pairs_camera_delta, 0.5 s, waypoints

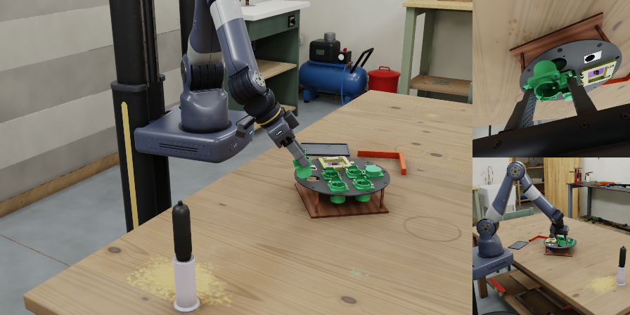R 159 -1 1382, 60 72 34, -5 -39 92, 48. Base. Camera 652, -2 -93 -38

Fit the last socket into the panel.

position x=+24 y=-5 z=+22 rotation rx=-0.8 ry=-2.6 rz=-3.0 grip=-10 | base forward=+0 left=+0 turn_left=+0.0
